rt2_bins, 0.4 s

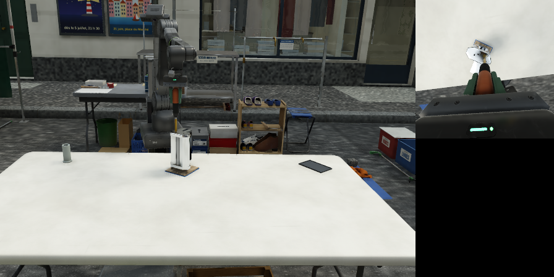R 519 -5 1124, -1 1 -100, -29 -96 0, 29. Base. Camera 2295 -313 1518, -92 25 -31, 25 97 2

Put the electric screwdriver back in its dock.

0 128 128 128 128 128 128 255 128 128 128
